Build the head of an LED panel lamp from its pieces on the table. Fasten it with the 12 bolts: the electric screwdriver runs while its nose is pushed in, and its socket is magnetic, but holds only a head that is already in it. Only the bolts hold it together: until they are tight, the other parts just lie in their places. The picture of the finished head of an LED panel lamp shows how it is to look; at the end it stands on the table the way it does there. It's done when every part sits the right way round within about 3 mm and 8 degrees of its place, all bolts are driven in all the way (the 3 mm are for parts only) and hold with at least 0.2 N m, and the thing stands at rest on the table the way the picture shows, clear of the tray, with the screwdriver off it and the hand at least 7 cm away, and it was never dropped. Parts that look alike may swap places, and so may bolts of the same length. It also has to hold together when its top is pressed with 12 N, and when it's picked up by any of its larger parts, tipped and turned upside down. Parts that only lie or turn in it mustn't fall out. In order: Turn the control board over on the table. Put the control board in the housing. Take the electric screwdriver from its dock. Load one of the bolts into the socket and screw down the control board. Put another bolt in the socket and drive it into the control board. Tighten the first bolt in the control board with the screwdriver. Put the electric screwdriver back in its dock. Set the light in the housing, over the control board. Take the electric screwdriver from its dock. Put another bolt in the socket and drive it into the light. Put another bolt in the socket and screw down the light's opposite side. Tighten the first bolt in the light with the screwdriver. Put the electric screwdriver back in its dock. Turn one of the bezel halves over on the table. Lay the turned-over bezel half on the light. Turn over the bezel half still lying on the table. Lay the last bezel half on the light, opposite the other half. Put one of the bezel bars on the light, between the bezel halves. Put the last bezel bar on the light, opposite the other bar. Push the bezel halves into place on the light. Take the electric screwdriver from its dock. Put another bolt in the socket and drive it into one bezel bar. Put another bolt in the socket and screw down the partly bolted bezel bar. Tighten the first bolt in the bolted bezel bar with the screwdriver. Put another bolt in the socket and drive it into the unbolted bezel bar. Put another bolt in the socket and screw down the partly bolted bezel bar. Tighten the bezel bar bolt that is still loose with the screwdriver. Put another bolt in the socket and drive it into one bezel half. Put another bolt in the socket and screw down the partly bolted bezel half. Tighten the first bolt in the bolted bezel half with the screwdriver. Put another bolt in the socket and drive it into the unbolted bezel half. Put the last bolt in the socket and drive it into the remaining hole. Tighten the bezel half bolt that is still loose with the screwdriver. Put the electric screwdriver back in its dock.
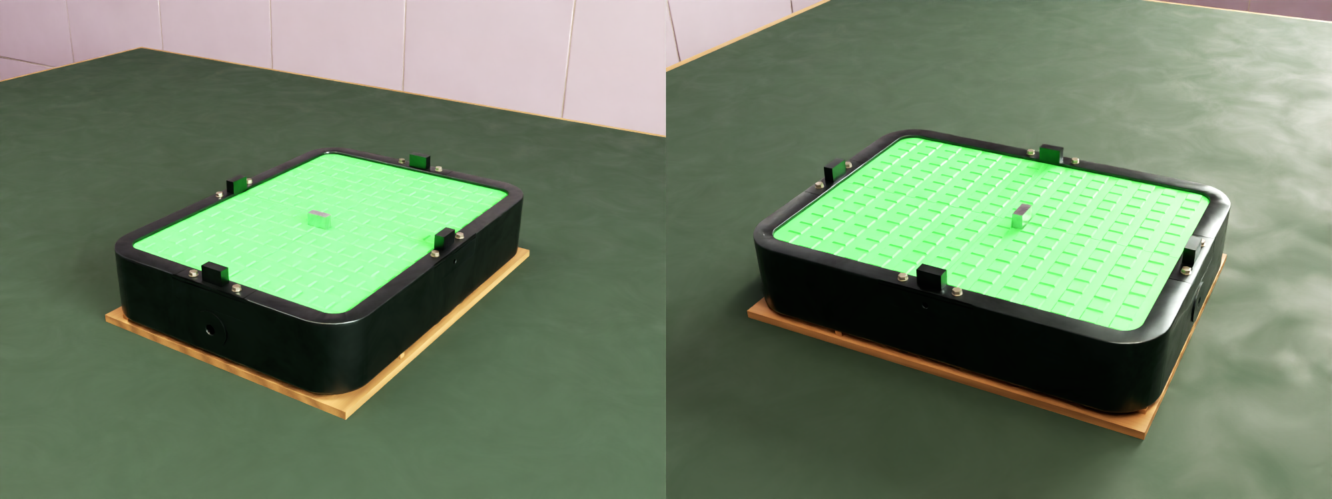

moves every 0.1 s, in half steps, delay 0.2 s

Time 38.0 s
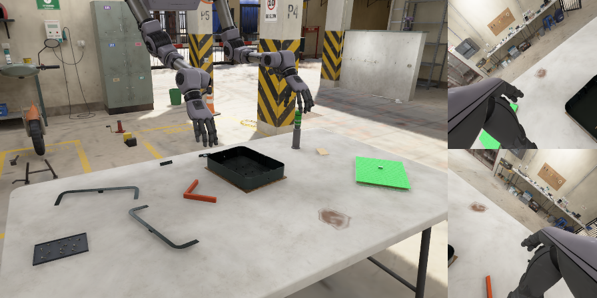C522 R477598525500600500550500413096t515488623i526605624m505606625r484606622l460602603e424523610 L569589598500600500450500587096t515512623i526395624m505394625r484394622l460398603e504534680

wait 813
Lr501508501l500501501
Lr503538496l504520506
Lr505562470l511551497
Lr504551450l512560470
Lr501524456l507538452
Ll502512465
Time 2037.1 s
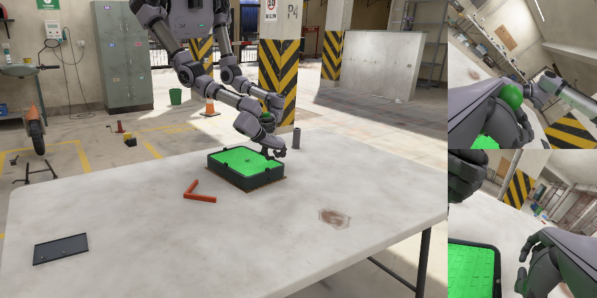C522 R545632553516598515597482514001t515535608i522558610m505544574r489540566l473538559e460551585 L526603586415501447447501585000t515478623i519472614m505457576r489461574l474464572e500566680

hold
hold
hold
hold
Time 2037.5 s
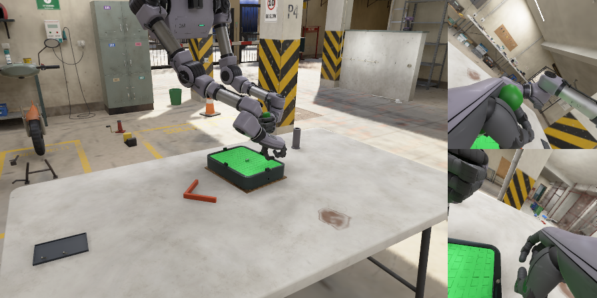C522 R545632553516598515597482514001t515535608i522558610m505544574r489540566l473538559e460551585 L526603586415501447447501585000t515478623i519472614m505457576r489461574l474464572e500566680

hold
hold
hold
hold
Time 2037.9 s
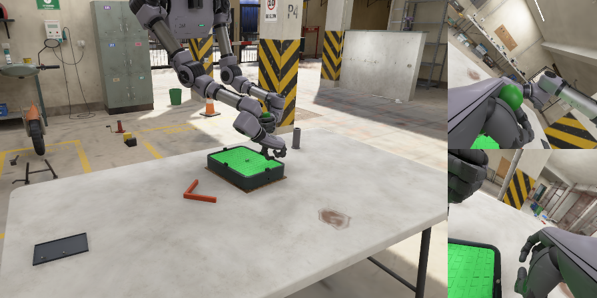C522 R545632553516598515597482514001t515535608i522558610m505544574r489540566l473538559e460551585 L526603586415501447447501585000t515478623i519472614m505457576r489461574l474464572e500566680

L501504502
hold
L500506502
hold
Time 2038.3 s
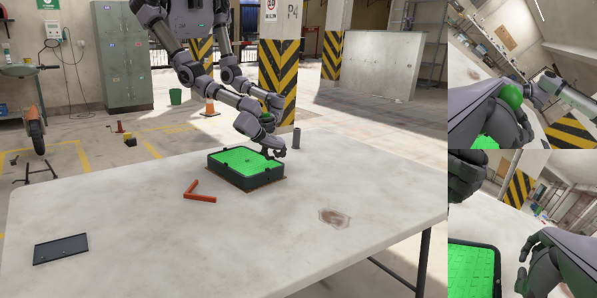C522 R545632553516598515597482514001t515535608i522558610m505544574r489540566l473538559e460551585 L526603586415501447447501585000t515478623i519472614m505457576r489461574l474464572e501566680

L501504502
hold
hold
hold
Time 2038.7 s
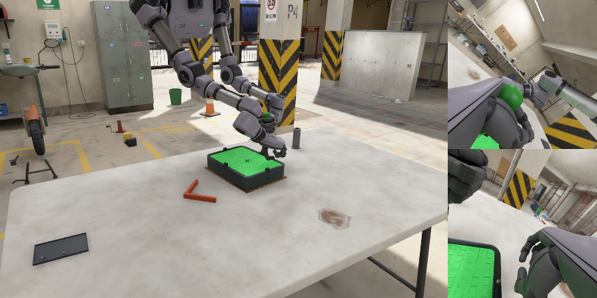C522 R545632553516598515597482514001t515535608i522558610m505544574r489540566l473538559e460551585 L526603586415501447447501585000t515478623i519472614m505457576r489461574l474464572e501566680

hold
hold
L501506502
hold
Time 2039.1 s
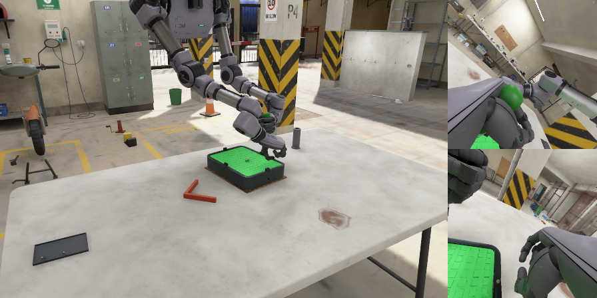C522 R545632553516598515597482514001t515535608i522558610m505544574r489540566l473538559e460551585 L526603586415501447447501585000t515479623i519472614m505457576r489461574l474464572e501566680

L500504502
hold
hold
L501504502
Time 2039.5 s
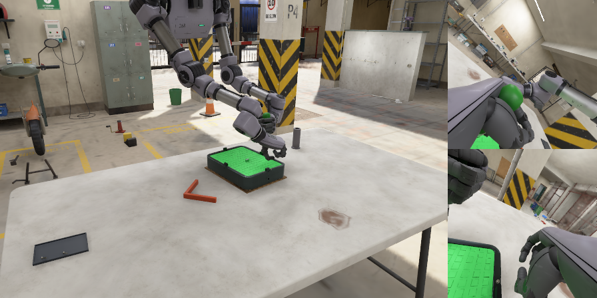C522 R545632553516598515597482514001t515535608i522558610m505544574r489540566l473538559e460551585 L526604586415501447447501585000t515479623i519472614m505457576r489461574l474464572e501566680

hold
hold
Li499515487
hold
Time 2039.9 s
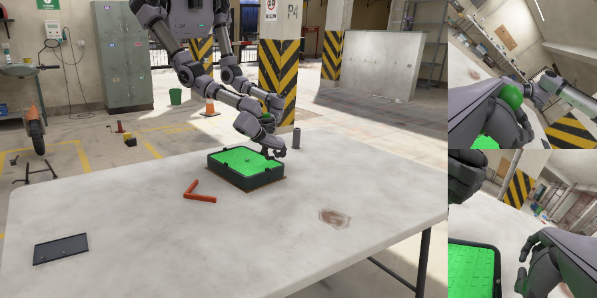C522 R545632553516598515597482514001t515535608i522558610m505544574r489540566l473538559e460551585 L526604586415501447447501585000t515479623i519472614m505457576r489461574l474464572e501566680

L501506502
L500504502
hold
L500504502
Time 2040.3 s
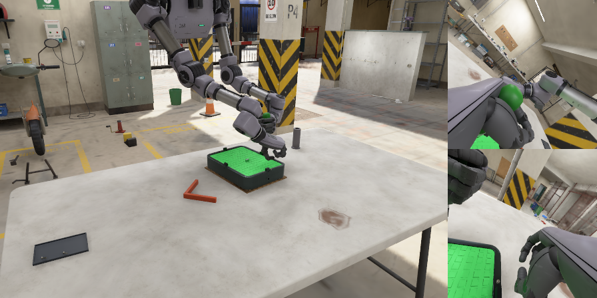C522 R545632553516598515597482514001t515535608i522558610m505544574r489540566l473538559e460551585 L526604586415501447447501585000t515478623i519472615m505457576r489461574l474464572e501566680

hold
hold
hold
hold
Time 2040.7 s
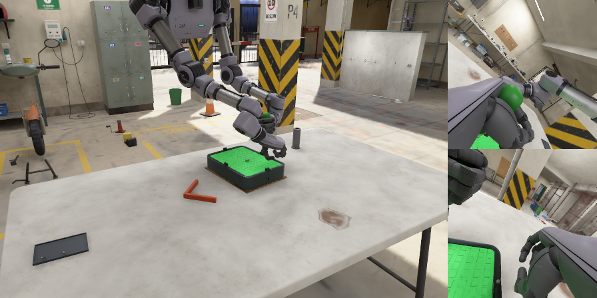C522 R545632553516598515597482514001t515535608i522558610m505544574r489540566l473538559e460551585 L526604586415501447447501585000t515478623i519472614m505457576r489461574l474464572e501566680

hold
hold
hold
hold
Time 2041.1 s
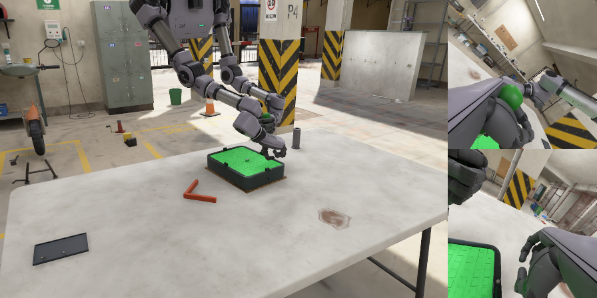C522 R545632553516598515597482514001t515535608i522558610m505544574r489540566l473538559e460551585 L526604586415501447447501585000t515478623i519472614m505457576r489461574l474464572e501566680

hold
hold
hold
R500496500 L501500502
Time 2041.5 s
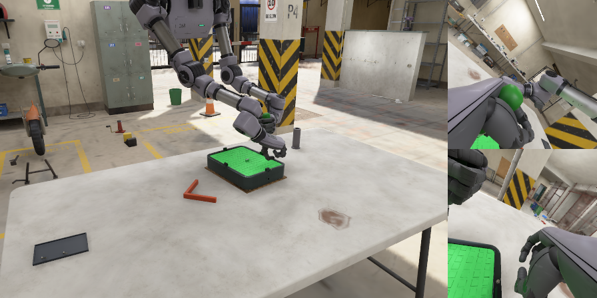C522 R545632553516598515597482514001t515535608i522558610m505544574r489540566l473538559e460551585 L526604586415501447447501585000t515478623i519472614m505457576r489461574l474464572e501566680

R500484500e500490502 L501488502e506486499
R501472502e500474502 L500476502e507472498
R502468500e502466500 L502470500i499514487e507466498
R502480500 L502478500
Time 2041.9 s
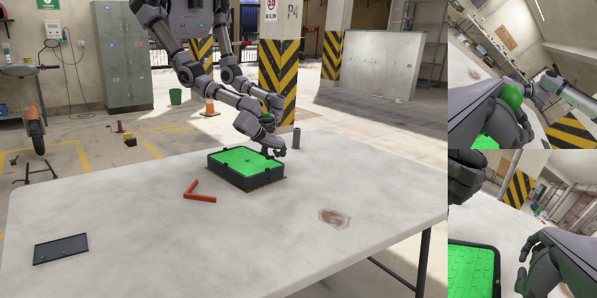C522 R545629553516598515597482514001t515535608i522558610m505544574r489540566l473538559e460549586 L525602587415501447447501585000t515479623i519472614m505457576r489461574l474464572e501564680

hold
Li499515486
R500500500 Li499515487
hold
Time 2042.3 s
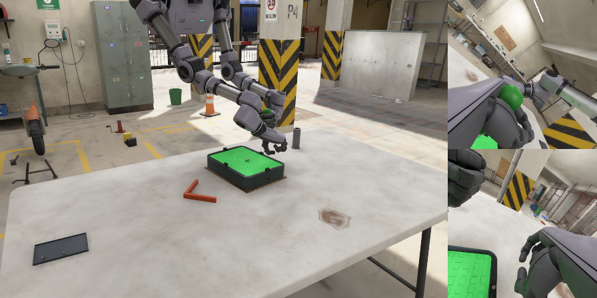C522 R545626554516598515597482514001t515535608i522558610m505544574r489540566l473538559e460547586 L526599587415500448448501585000t515479623i519472614m505457576r489461574l474464572e501561680

L500498498
hold
hold
hold
hold
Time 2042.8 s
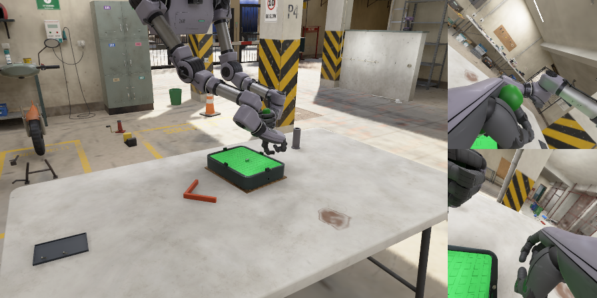C522 R545626554516598515597482514001t515535608i522558610m505544574r489540566l473538559e460547586 L526599587415500448448501585000t515479623i519472614m505457576r489461574l474464572e501561680

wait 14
Li499514487
hold
hold
Li499515487
B496501500
B485503500
B474506501
B472506501
B482504500
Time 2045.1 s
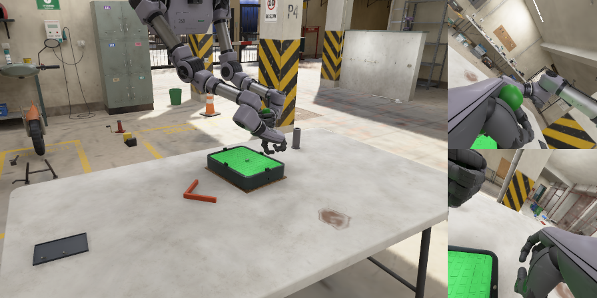C522 R544625556516598515597481515001t515535608i522558610m505544574r489540566l473538559e456547590 L524598589415500448448502585000t515478623i519472614m505457576r489461574l474464572e498561684

hold
hold
hold
hold
